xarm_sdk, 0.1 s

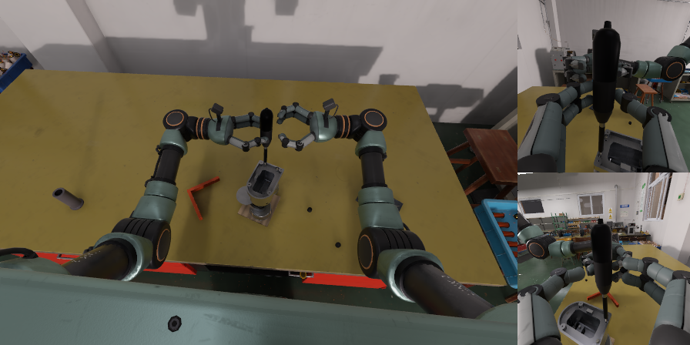R 548 -2 358, -11 99 0, 99 11 0, 47, tips 0 -33 130, 12 32 131, -12 32 131. L 543 34 336, -3 -100 2, -100 3 0, 26, tips 0 22 145, 12 -21 146, -12 -21 146. Base. Camera 124 7 799, 54 5 -84, 10 -100 0
right.set_servo_cartesian([548.0, -2.3, 358.4, 39.4, -89.7, -123.4])
right.set_gripper_position(319)
right.move_thumb(0.0, -32.9, 129.7)
right.move_index(11.5, 31.5, 130.8)
right.move_middle(-11.5, 31.5, 130.9)
left.set_servo_cartesian([543.3, 33.6, 335.8, -6.4, -88.7, 94.7])
left.set_gripper_position(176)
left.move_thumb(0.0, 22.1, 145.3)
left.move_index(11.5, -21.2, 146.1)
left.move_middle(-11.5, -21.1, 146.4)
base.move(0.0, 0.0, 0.0)

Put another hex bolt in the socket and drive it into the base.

right.set_servo_cartesian([547.9, -2.2, 358.5, 40.8, -89.6, -124.7])
right.move_thumb(0.0, -32.8, 129.7)
right.move_index(11.5, 31.6, 130.6)
right.move_middle(-11.5, 31.6, 130.8)
left.set_servo_cartesian([543.6, 33.6, 332.7, -6.4, -88.7, 94.6])
left.set_gripper_position(77)
left.move_thumb(0.0, -2.0, 135.3)
left.move_index(11.5, -2.8, 139.8)
left.move_middle(-11.5, -1.2, 139.4)
base.move(0.0, 0.1, 0.0)
